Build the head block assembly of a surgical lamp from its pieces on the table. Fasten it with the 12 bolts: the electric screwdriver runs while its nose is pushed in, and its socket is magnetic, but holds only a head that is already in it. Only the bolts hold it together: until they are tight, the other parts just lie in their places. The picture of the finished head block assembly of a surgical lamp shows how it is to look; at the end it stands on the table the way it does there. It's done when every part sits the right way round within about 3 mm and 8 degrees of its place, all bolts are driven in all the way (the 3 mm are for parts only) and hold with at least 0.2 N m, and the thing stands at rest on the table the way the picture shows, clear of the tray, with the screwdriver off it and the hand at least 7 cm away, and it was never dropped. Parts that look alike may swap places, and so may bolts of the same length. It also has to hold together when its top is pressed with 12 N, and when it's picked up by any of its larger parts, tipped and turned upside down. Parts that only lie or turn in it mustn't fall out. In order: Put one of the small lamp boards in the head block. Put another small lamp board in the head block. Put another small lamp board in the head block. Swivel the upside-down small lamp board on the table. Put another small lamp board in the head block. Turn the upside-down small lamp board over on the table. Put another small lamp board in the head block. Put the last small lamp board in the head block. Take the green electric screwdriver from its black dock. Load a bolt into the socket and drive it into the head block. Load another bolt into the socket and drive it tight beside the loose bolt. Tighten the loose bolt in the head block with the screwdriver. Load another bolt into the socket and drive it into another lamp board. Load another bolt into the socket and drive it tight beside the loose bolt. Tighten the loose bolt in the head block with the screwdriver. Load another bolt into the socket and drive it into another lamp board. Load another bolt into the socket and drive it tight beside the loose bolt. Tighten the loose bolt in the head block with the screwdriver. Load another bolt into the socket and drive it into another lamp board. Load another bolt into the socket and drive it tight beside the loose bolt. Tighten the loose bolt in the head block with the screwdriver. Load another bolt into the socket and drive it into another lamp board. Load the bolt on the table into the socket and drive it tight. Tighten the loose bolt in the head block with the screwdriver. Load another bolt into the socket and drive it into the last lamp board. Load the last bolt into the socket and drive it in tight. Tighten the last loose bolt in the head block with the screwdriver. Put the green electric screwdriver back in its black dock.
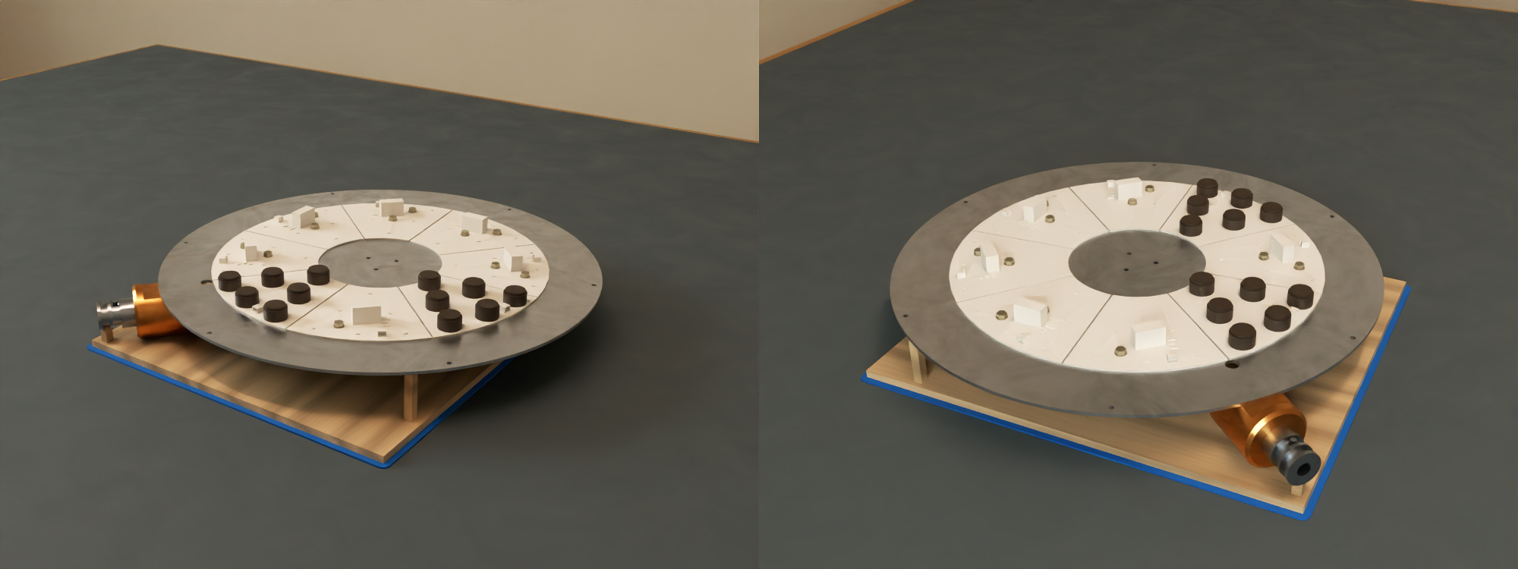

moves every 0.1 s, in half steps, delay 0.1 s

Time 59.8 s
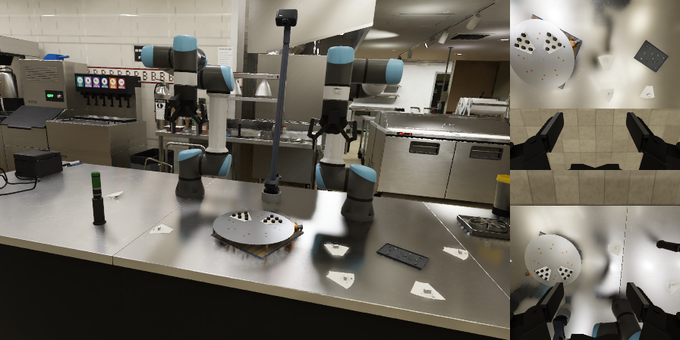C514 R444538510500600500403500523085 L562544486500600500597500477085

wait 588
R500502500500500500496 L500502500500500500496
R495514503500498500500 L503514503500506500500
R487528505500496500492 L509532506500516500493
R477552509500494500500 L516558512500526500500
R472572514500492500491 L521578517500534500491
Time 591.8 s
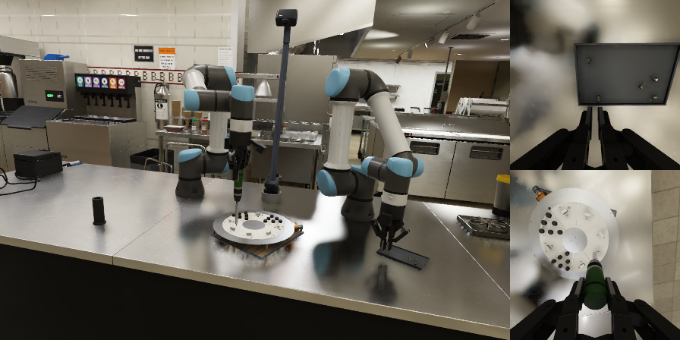C514 R490573510499600499458499409030 L621625491498600498572500431008

hold
hold
hold
hold
hold
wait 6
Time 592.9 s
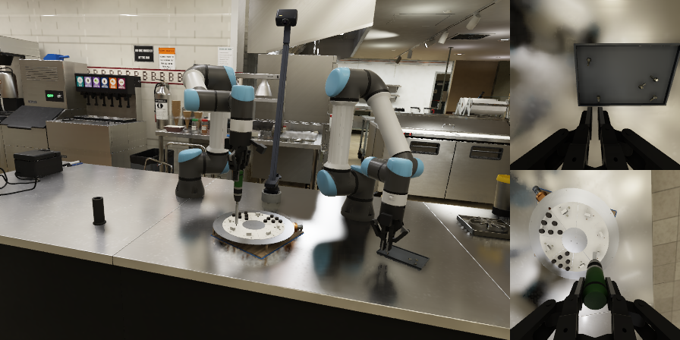C514 R490573510499600499458499409030 L621625491499600498572500431008

hold
hold
hold
hold
hold
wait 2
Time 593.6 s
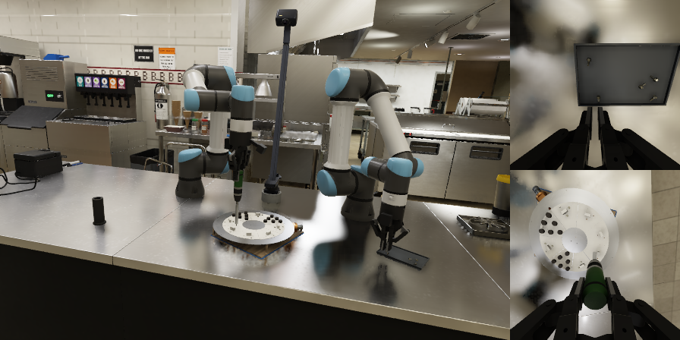C514 R490573510499600499458499409030 L621625491499600498572500431008

hold
hold
hold
hold
hold
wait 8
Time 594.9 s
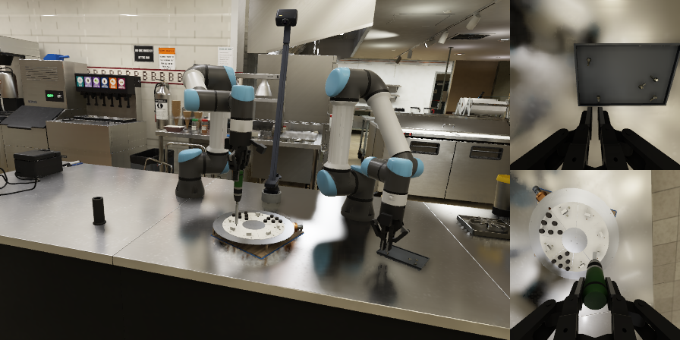C514 R490573510499600499458499409030 L621625491499600498572500431008

hold
hold
hold
hold
hold
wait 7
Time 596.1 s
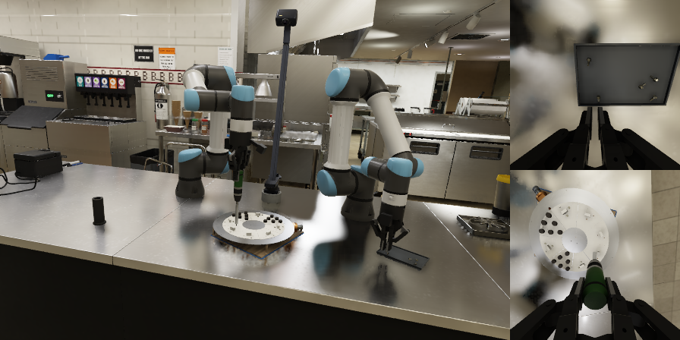C514 R490573510499600499458499409030 L621625491499600498572500431008

hold
hold
hold
hold
hold
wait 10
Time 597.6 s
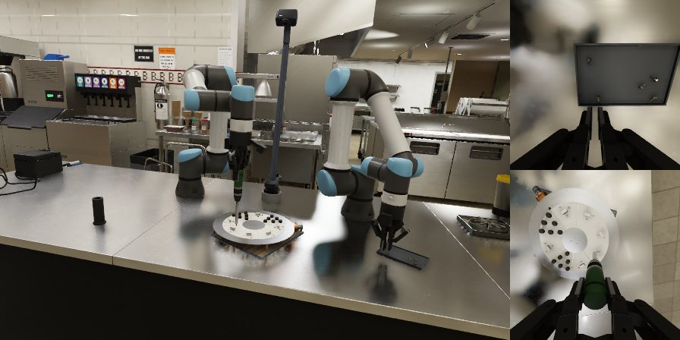C514 R490573510499600499458499409030 L621625491499600498572500431008

hold
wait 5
R498502500 L500502500500498500500
R496508499 L498512502500494500500
R494512499 L499520504500490500500
R496512499 L503518507
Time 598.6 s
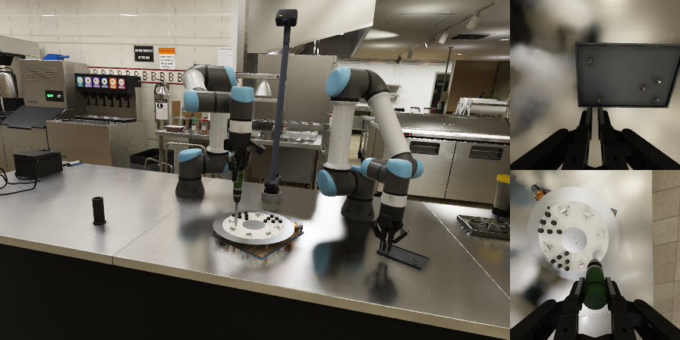C514 R489575510499600499457499409030 L621627492499600498575500434008

R498508498 L507510508
R500506500 L508504510
R500506502 L510502510
L512500511
L510498510
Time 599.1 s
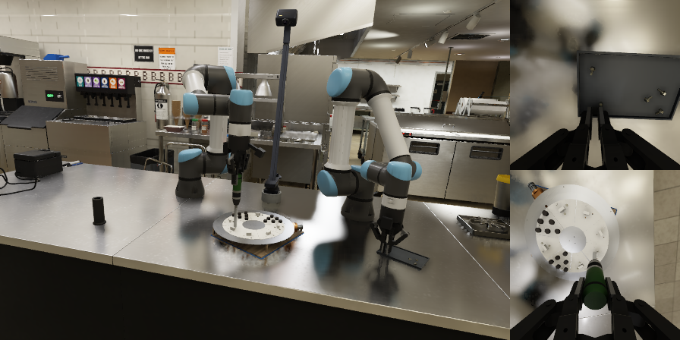C514 R489577510499600499457499409030 L623629494498600498576500435008

L510498512
L508496510
L503490503
L501486494
L504486493
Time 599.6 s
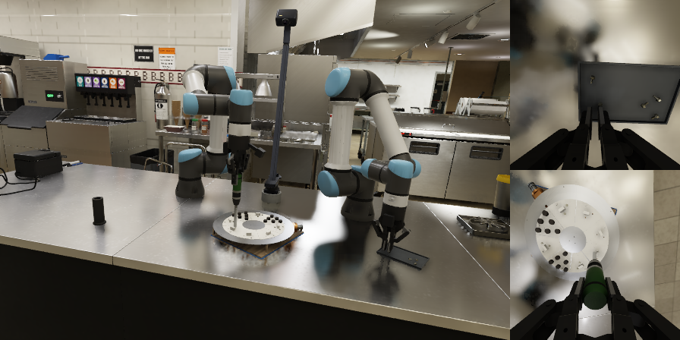C514 R489577510499600499458499409030 L625626495499600497576499435008

L506490493
L506494493
L503496495
hold
hold
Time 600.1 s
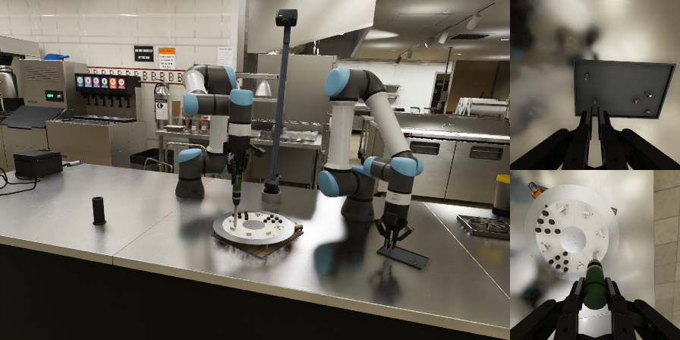C514 R489577510499600499458499409030 L626625494499600498576500435008

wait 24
R500502500 L500504500
L500514500500502500500
R500500500 L498520502500504500500
R499500496 L498520502
R501500496 L498516500
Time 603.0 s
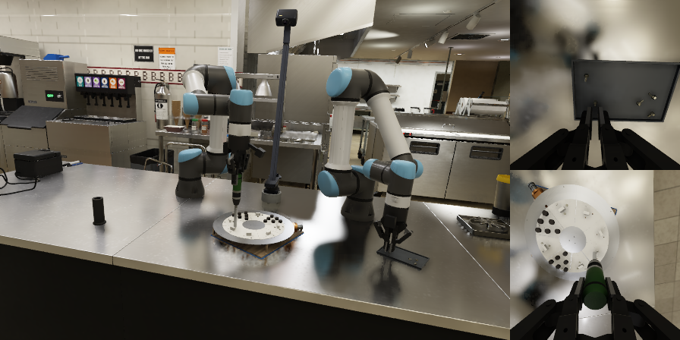C514 R489577510499600499458499409030 L625628494499600498575500433008

R504500501 L500512500
R503500507498500500500 L500506500
R499502506
R496502501
R497500497
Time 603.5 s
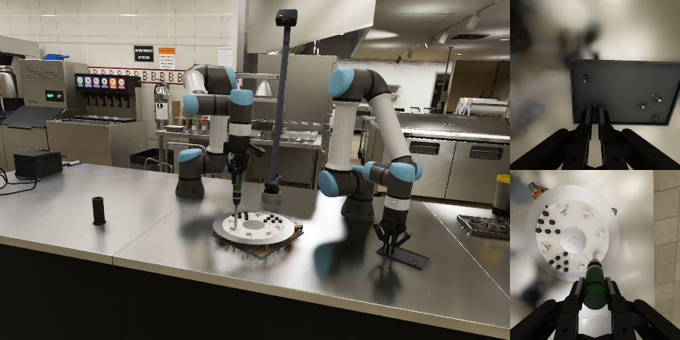C514 R489577510499600499457498410030 L625629494499600498575500433008

hold
R503500497
hold
R502498500
R502498502
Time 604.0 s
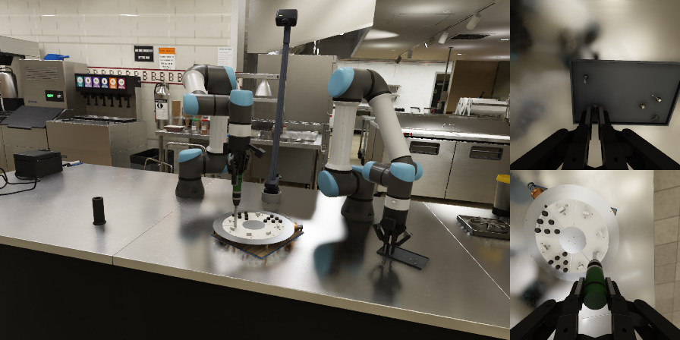C514 R489577510499600499457499410030 L625629494499600498575500433008

R500500502
hold
hold
hold
hold
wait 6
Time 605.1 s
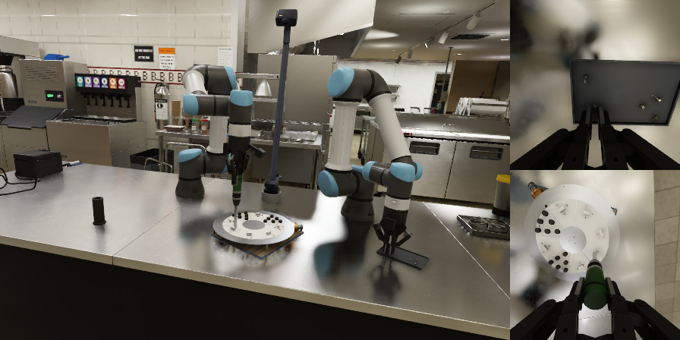C514 R489577510499600499457498410030 L625629494499600498575500433008

hold
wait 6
L500504500500502500495
hold
R500500502
hold
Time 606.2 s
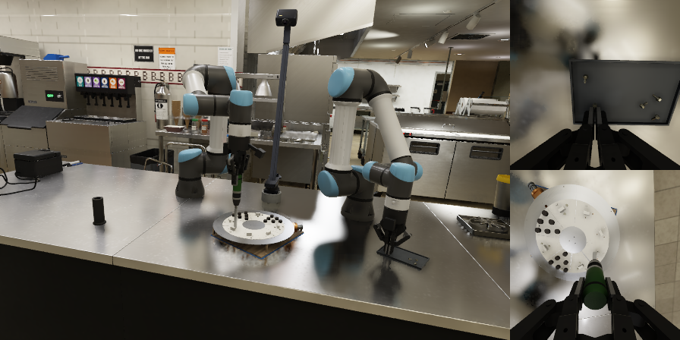C514 R489577510499600499457498410030 L625630494499600498574500433002

R500502502
hold
hold
R502500502
hold
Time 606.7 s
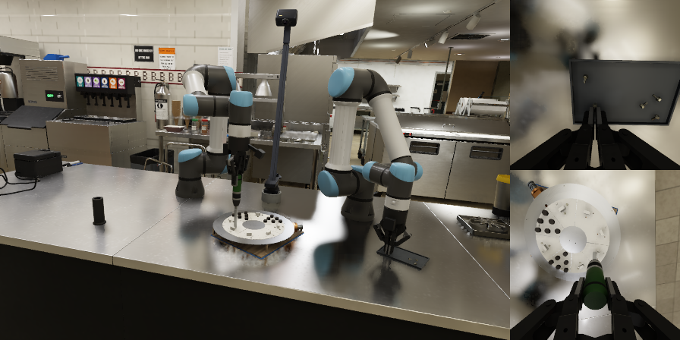C514 R489578510499600499457499410030 L625630494499600498574500433002

R498500502
R494500501
R497500497
R501500496
R505500497
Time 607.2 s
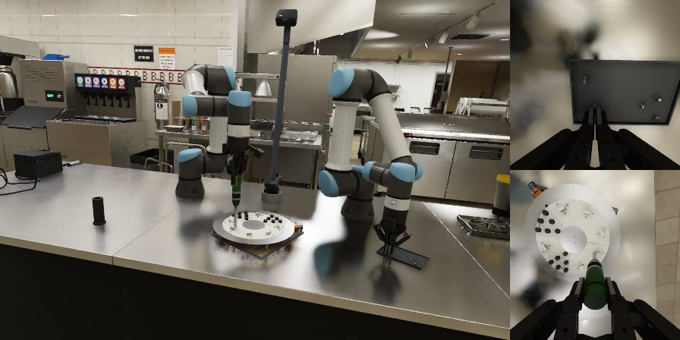C514 R489578511500600499457499410030 L625630494499600498574500433002

R504500501
R501500504
R497500503
hold
R498500500
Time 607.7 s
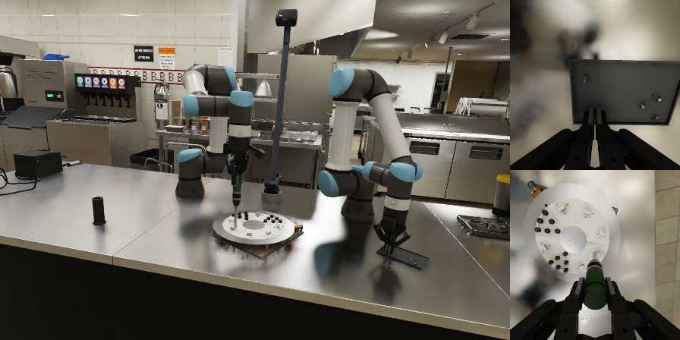C514 R489578511499600498458498409030 L625630494499600498574500433002

R500502498
hold
hold
hold
hold
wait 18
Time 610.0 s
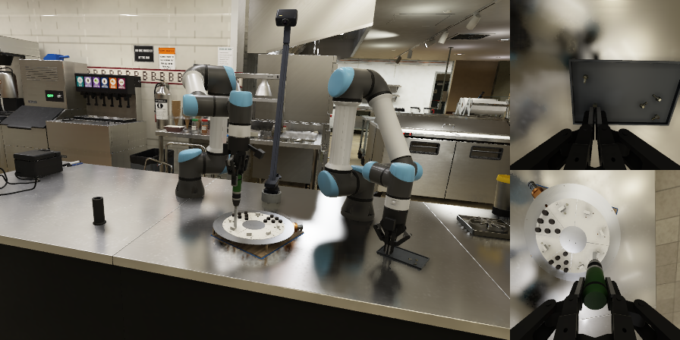C514 R489578510499600499457499410030 L625630494499600498574500433002

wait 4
L500500500
R500504500 L500486498
R500506500 L500468500500498502500
R500508500 L493446505503488507500
R500510500 L481434512507474516500
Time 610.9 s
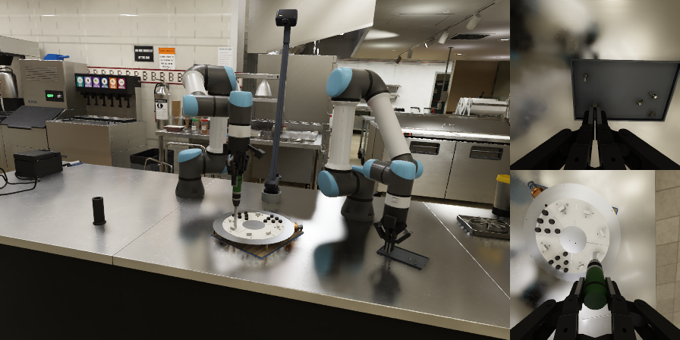C514 R489578510499600499457499410030 L625625494498600498575501434002

R500510500 L467444519515458526500
R500510500 L457466527523444536500
L454478531531438537500
L454480531535438536500
L452480530539440537500
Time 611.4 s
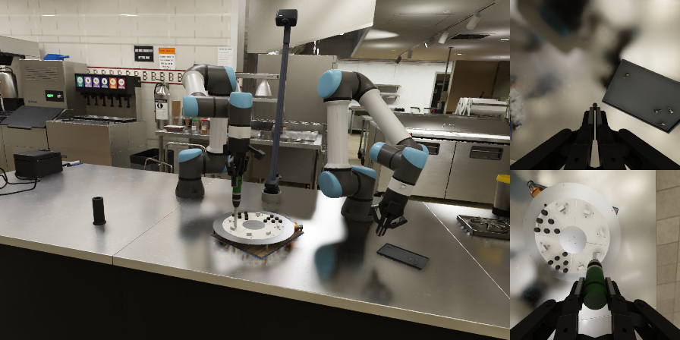C514 R489579510499600499457499410030 L616614500474596507591527470002

L453480529543442536500
L453480527548446533500
L453480529552448532500
L452480530557452531500
L452480530560456527500
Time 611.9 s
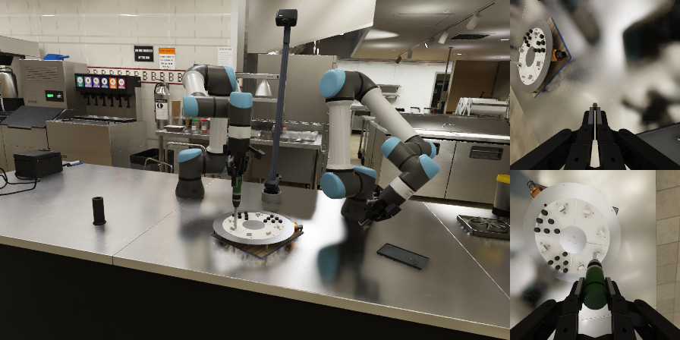C514 R489579510499600499457499409030 L603609508440577519578552535002

R500502500 L453480529564460526500
R500496500 L453480529566462527500
L453482529568466527500
L451482528568472525500
L446482529565480522500
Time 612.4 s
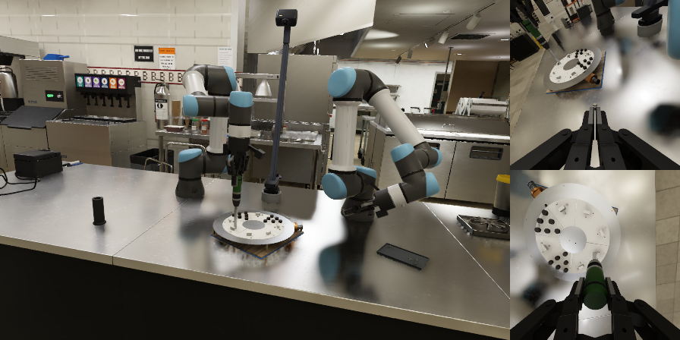C514 R489578510499600499457499410030 L589603516414543528542527587002

L443482528555486518500
L451488520532492511500
L464496515
L475500511504498501500
L484500507
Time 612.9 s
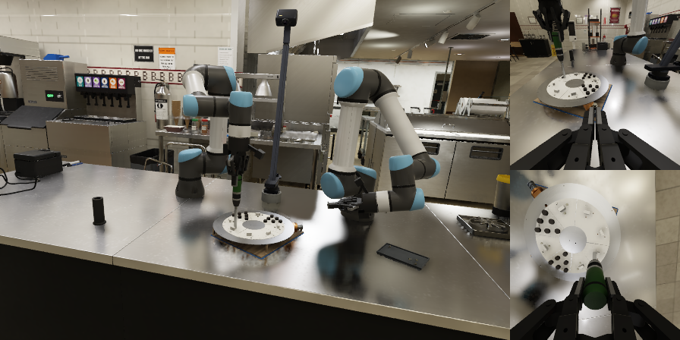C514 R489578510499600499457499410030 L576600522408524531532501595002

L493500503500500500500
hold
hold
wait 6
R500496500
R500480500
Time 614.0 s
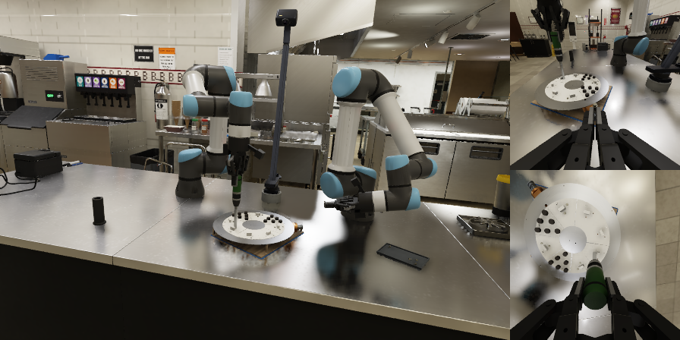C514 R489578510499600499457499410030 L575600523408523531532500595002

R512462501
R539448507
R565452512
R585460515
R593470516
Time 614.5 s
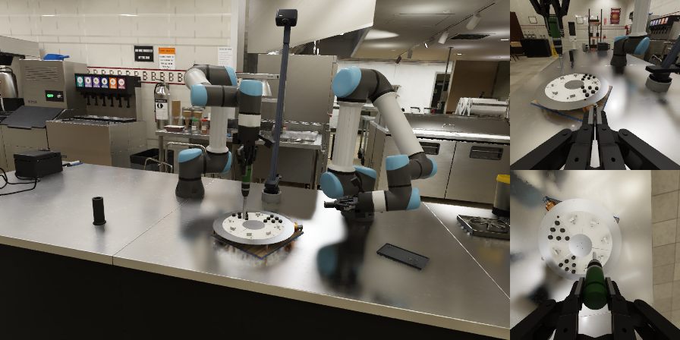C514 R499568512498600499457498410030 L575600523408524531532500595002

R597470517
R597470517
R596470519
R594470521
R592472520
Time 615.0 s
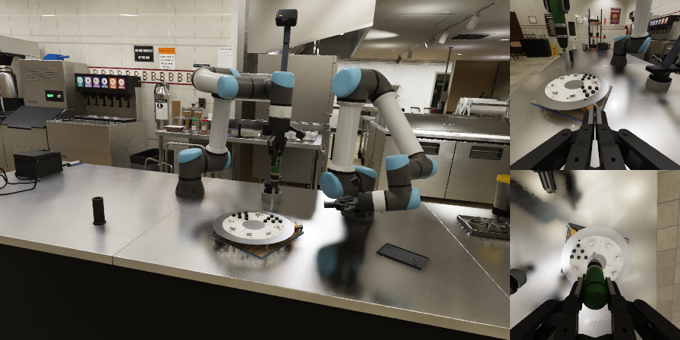C514 R525560517498600499457498410030 L575600523408524531532500595002

R592472518
R595472517
R595470515
R593470514
R589474513
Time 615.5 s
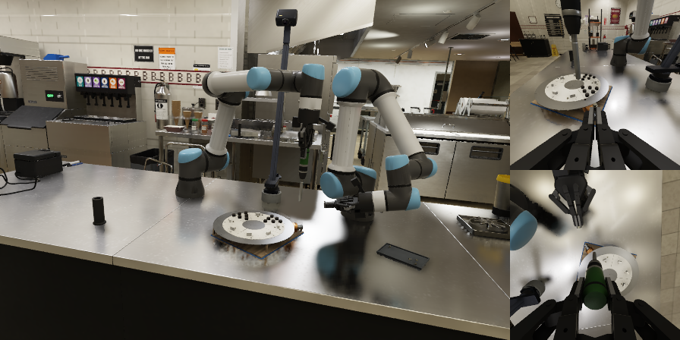C514 R551552522498600499457498410030 L575600523408524531532500595002

R587480513
R578488509
R558498498
R537504492
R522504493
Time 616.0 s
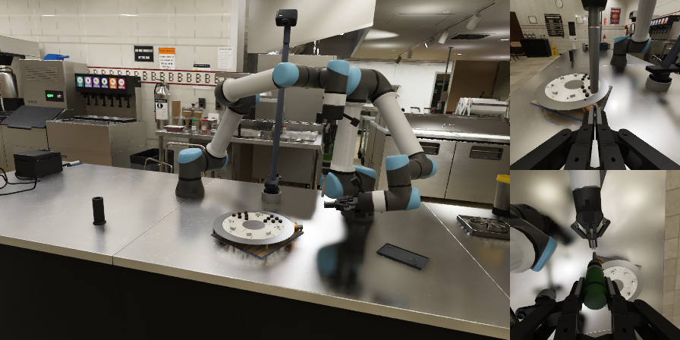C514 R571549524498600499457498410030 L575600523408524531532500595002

R513502497
hold
hold
hold
hold
hold
